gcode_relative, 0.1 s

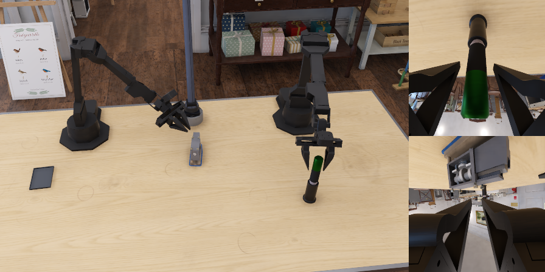R 203 -34 117, 63 68 -37, -73 68 2, 15. L 510 391 153, 47 -8 -88, 17 99 0, 50. Camera 1480 -94 1152, -76 8 -64, 10 99 0

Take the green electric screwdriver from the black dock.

T1 G91 G1 X-0.2 Y-0.9 Z1.3
T2 G91 G1 X1.4 Y-0.3 Z-4.0
